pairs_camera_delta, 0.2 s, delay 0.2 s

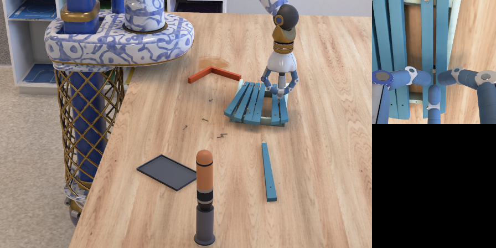R 288 -89 1916, 0 87 49, 82 28 -51, 12, tips 0 -14 133, 12 7 133, -12 7 133. Base. Camera 903, 0 -88 -48

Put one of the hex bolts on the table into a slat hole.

position x=+1 y=+5 z=+5 rotation rx=-0.1 ry=+0.0 rz=+0.0 grip=+1 thumb thumb_x=+0 thumb_y=+0 thumb_z=+0 index index_x=-1 index_y=+0 index_z=+0 middle middle_x=+1 middle_y=+0 middle_z=+0
